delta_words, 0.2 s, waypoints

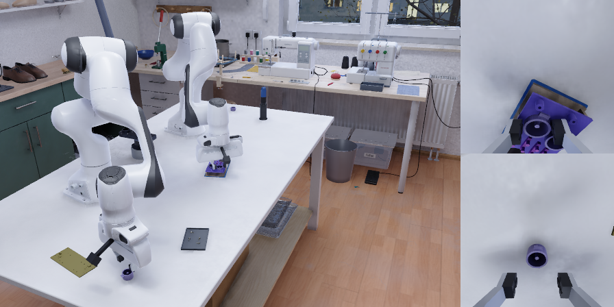R -313 771 962, 0 100 1, -75 0 66, 46. L -62 789 1605, 0 100 0, -94 0 -33, 33. Camera 1587, -1 42 91, 100 2 0

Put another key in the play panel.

R left 1 down 7 near 1 cw 14 L up 11
